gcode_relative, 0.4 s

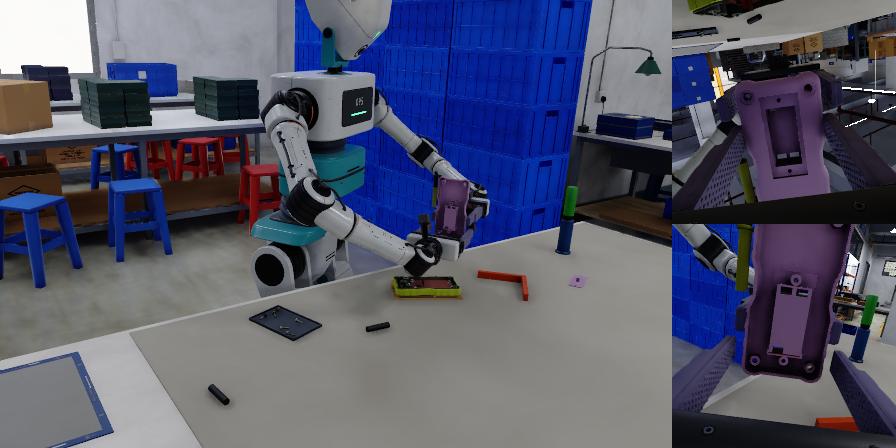R 436 -15 909, 1 100 0, 100 -1 0, 102. L 436 2 941, -1 -100 0, 100 -1 0, 83. Base. Camera 813 -1496 1401, -42 86 -31, 90 44 3

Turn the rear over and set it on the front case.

T1 G91 G1 X-3.7 Y-34.7 Z-3.1 A-3.1 B0.1 C-0.1 S102.0
T2 G91 G1 X-0.1 Y3.1 Z-0.1 A0.5 B0.1 C-0.5 S73.0
